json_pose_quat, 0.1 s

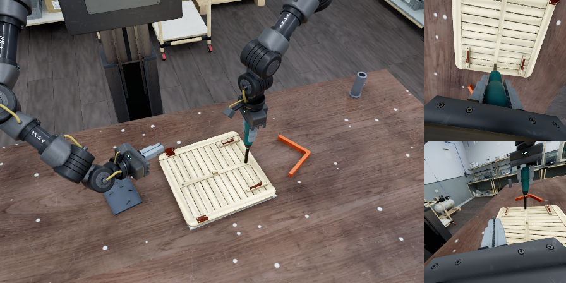R 434 0 155, -41 89 -18, 91 42 0, 2. L 474 285 168, 0 0 -100, -100 0 0, 34. Base. Camera 1189 -86 1007, -63 22 -74, 32 95 1
{"right": {"position": [0.434, 0.000, 0.155], "rotation": [0.541, -0.411, -0.647, -0.346], "gripper": 0.002}, "left": {"position": [0.474, 0.285, 0.168], "rotation": [0.001, 0.709, -0.705, -0.001], "gripper": 0.034}, "base": [0.000, 0.000, 0.000]}

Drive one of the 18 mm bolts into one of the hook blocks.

{"right": {"position": [0.435, 0.001, 0.154], "rotation": [0.541, -0.412, -0.647, -0.346], "gripper": 0.003}, "left": {"position": [0.474, 0.285, 0.164], "rotation": [0.001, 0.708, -0.706, 0.000], "gripper": 0.000}}
